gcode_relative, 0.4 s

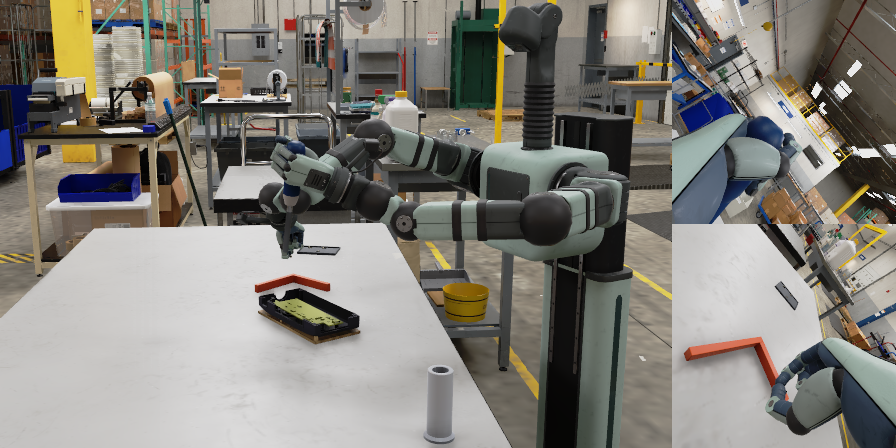R 496 -352 95, -6 -6 -100, -70 -71 8, 0, tips 14 32 91, 16 42 92, 6 38 53, -8 36 47. L 692 60 421, 39 -82 43, -87 -47 -11, 0, tips 30 -53 86, 16 -30 65, 5 -27 63, -7 -23 59. Base. Camera 1216 1364 589, -43 -88 -22, -90 44 -1

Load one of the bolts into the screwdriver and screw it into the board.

T1 G91 G1 X1.0 Y2.2 Z0.4 A0.0 B0.0 C0.0 S0.4
T2 G91 G1 X0.8 Y3.1 Z-0.6
M100 (base) -0.2 -0.5 0.0
